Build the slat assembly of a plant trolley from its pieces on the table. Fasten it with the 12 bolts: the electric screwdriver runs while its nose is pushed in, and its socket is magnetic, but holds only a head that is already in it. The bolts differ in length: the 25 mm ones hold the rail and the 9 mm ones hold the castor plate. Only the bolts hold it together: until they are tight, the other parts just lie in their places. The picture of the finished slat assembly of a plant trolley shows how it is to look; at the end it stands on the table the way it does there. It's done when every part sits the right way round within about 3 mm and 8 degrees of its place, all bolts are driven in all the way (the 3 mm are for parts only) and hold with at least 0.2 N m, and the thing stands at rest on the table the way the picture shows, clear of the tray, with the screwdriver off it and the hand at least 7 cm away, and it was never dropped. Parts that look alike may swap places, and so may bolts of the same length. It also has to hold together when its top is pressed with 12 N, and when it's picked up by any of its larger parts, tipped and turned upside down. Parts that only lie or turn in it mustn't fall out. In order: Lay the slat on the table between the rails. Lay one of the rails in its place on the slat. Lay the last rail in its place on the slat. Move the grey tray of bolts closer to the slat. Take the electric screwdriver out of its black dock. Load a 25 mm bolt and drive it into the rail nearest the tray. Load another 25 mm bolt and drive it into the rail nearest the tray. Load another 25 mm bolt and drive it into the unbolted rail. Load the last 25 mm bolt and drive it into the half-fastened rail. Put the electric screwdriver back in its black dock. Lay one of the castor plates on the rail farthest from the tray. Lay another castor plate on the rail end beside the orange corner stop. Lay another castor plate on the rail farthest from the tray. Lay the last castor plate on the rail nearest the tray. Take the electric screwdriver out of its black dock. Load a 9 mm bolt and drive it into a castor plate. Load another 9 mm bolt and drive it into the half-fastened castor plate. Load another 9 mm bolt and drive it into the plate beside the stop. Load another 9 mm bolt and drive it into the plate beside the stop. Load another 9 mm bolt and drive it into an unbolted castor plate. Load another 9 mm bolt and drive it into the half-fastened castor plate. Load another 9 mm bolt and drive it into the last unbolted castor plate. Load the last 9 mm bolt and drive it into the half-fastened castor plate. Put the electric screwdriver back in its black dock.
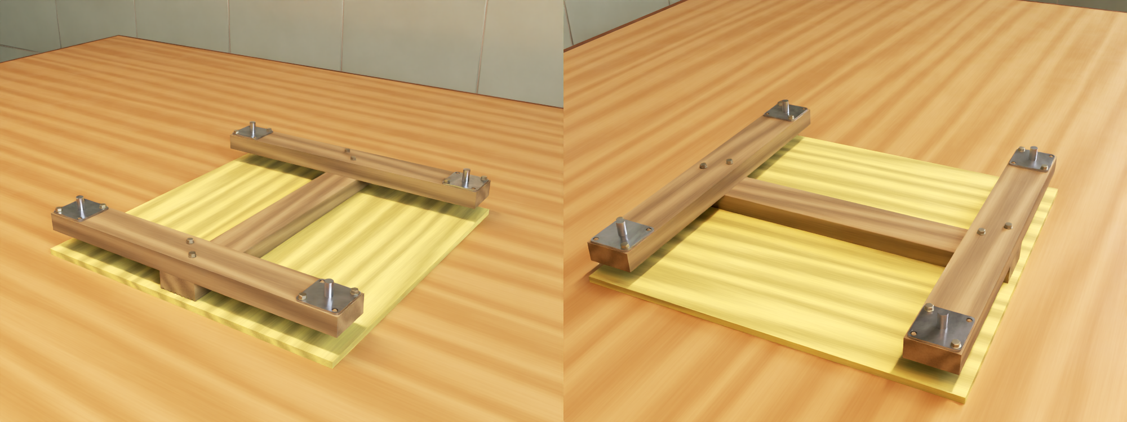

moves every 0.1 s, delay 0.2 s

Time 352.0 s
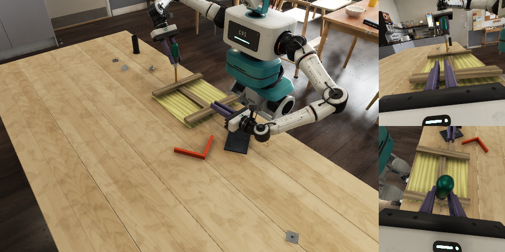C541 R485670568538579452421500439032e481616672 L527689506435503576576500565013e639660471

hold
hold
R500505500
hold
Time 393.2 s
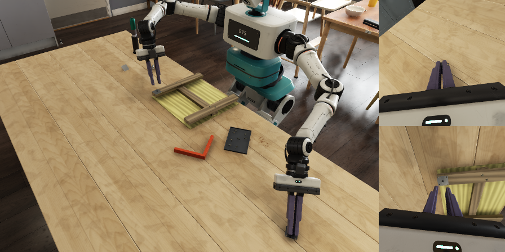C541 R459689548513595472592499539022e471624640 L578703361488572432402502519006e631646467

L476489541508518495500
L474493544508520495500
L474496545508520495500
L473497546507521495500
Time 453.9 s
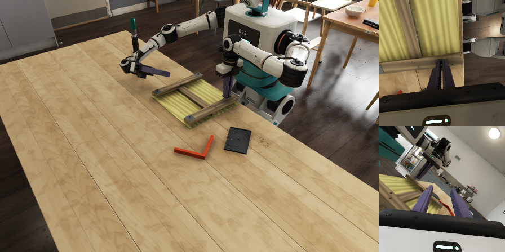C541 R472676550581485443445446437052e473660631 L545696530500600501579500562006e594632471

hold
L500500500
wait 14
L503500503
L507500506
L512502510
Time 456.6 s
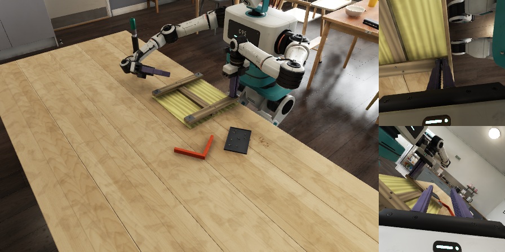C541 R472676550581485443445446437052e473660631 L554700538500600500579500562006e591634472

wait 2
L500500500
L501500500
L502500500
hold
L501500501
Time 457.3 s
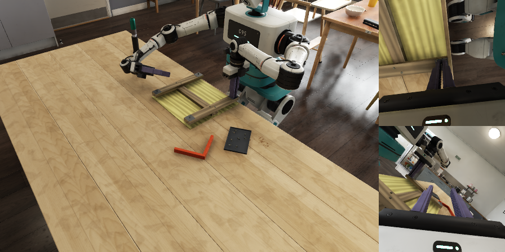C541 R472676550581485443445446437052e473660631 L554701538500600500579500562006e591634472

hold
L500501502
L500501501
L499501501
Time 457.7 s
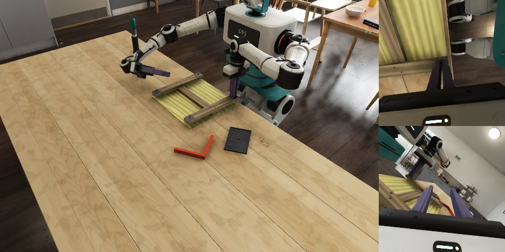C541 R472676550581485443445446437052e473660631 L554701538499600500579500562006e591634472

L499501500
hold
hold
hold
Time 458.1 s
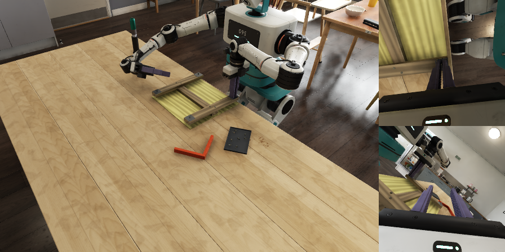C541 R472676550581485443445446437052e473660631 L554701538500600500579500562006e591634472

L500501500
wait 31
R500500500500500500520 L500501500500500500516
R498498501501500501500
R495495502502501502500
R489489503503502506500
R484483505505504510500
R478476509506506514500
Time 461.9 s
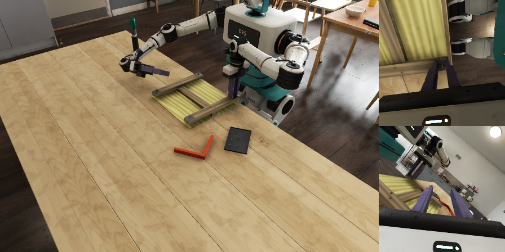C541 R470674551580488442446446436068e472657633 L554701538500600500579500562022e591634472

R472472513507507516500
R468469514508508517500 L501493501
R466468513508510517500 L502483502
R466468513507511516500 L501476501
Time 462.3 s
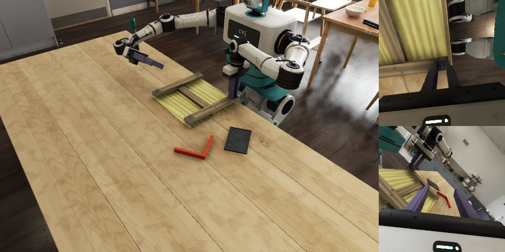C541 R459663555575511435452441435072e470642642 L554701538500600500579500562022e591633472

R467468513506512515500 L500476500
R466468516505513514500 L501484500
R465470520504513512500e506473515 L501493500
R465472524503513511500
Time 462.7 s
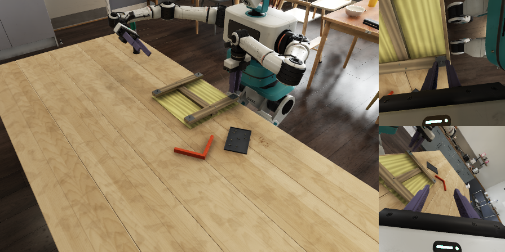C541 R444648561557535425456437437072e471629650 L554691538500600500579500562022e592628473

R466473527503514510500
R469478532502514508500
R471484536501514506500
R473489541501514505500
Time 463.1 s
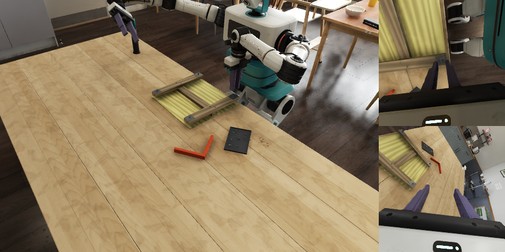C541 R431637571537546419454433442072e473621655 L554690538500600500579500562022e592628473

R474493545501515503500
R477497547500515501500
R480500547500514500500
R484501547500514499500
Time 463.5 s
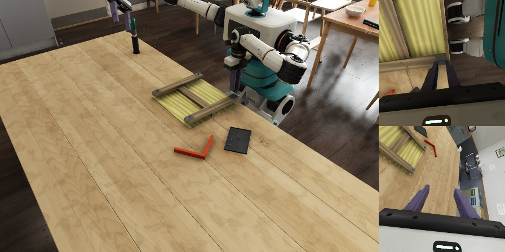C541 R419632589514549414447430452072e478620668 L555690538500600500579500562022e592628473

R486501547500515497500
R489501549500515495500
R491500550500514493500
R494502550500514492500
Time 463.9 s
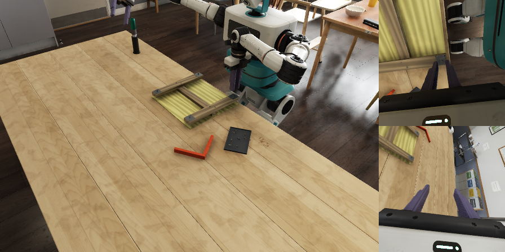C541 R411632613493549413435432467072e486625685 L555690538500600500579500562022e592628473

R496504549500514491500
R497506549501514489500
R498509549502514488500
R501513548502514487500
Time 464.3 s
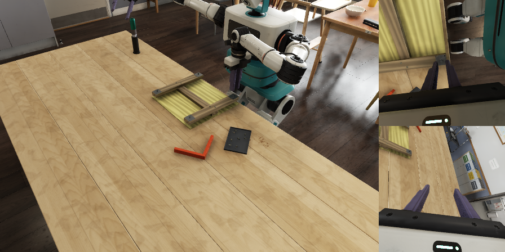C541 R408633636481550416421441483072e491629692 L555690538500600500579500562022e592628473

R503517548502515486500
R506521548503515486500
R508524547503514485500
R510526545504514484500
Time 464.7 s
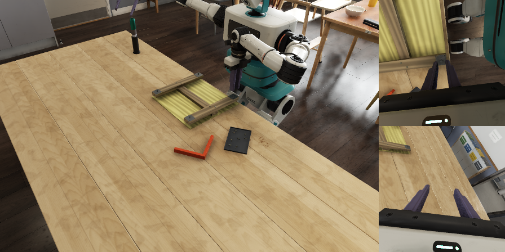C541 R409640657473557422409459502072e495633697 L554690538500600500579500562022e592628473

R511528544505514484500
R511531540506514484500
R509533534506514484500
R506531525506512486500
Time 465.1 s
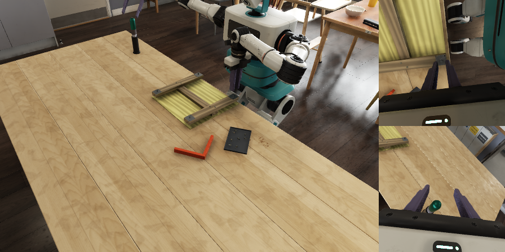C541 R414651678472568432404482521072e497636699 L555690538500600500579500562022e592628473

R504527515505509489500
R501519505503506493500
R499512500502503496500
R499506498
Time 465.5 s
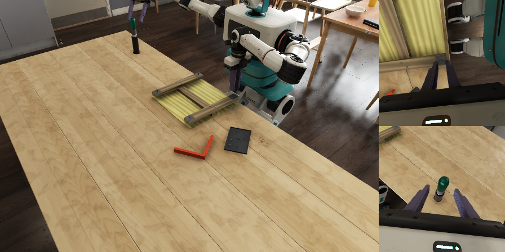C541 R416663687475577441406497535072e498638700 L554690538500600500579500562022e592628473

hold
hold
hold
hold
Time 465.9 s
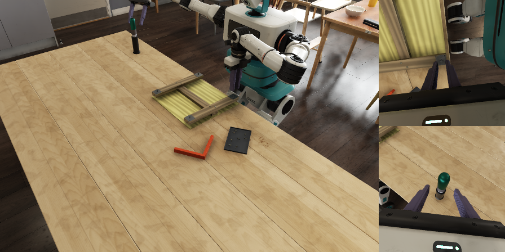C541 R416666686477579443407500538072e498638700 L554690538500600500579500562022e592628473

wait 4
R499504498
R498509495
R497514491
R496517488
R496518488
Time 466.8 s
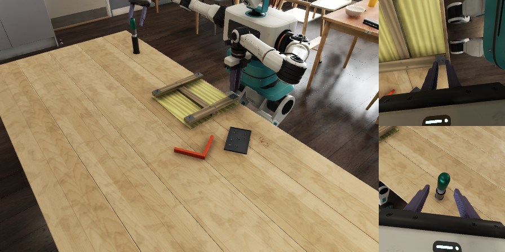C541 R415669685477579443407500538072e499640701 L554690538500600500579500562022e592628473

R496518488
R496513491
R497508494
hold
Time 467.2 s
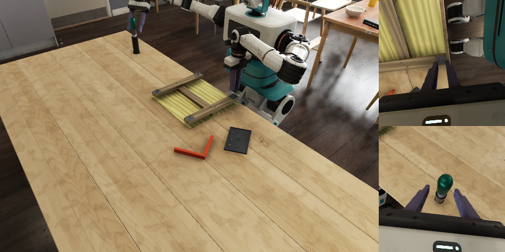C541 R413677679477579443407500538072e500642702 L554690538500600500579500562022e592628473

hold
R500500500500501500460
R500500500500501500460
R500500500500500500460
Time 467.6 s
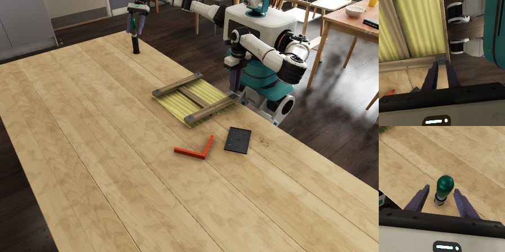C541 R413678678477579443407500538072e500642702 L554690538500600500579500562022e592628473

hold
R500500500500500500460
R500500500500500500460
hold
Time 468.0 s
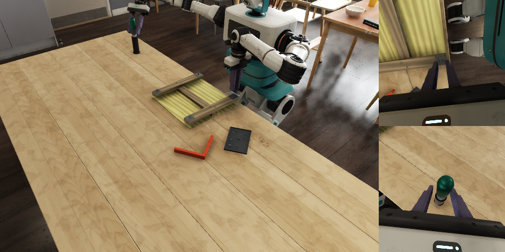C541 R413678678476579443408500538040e500642702 L554690538500600500579500562022e592628473

hold
hold
hold
hold
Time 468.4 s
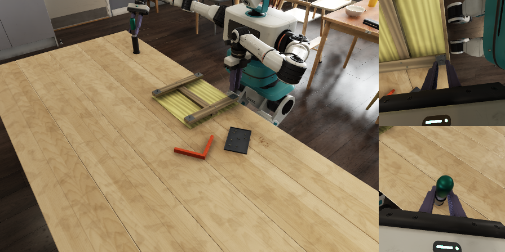C541 R413679678476579443408499538032e500642702 L554690538500600500579500562022e592628473

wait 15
L500500500500500500486
R501498500 L500501497
R500495500 L500502492
R500487501 L500503483
R500477501 L501505473
R500468500 L502508463
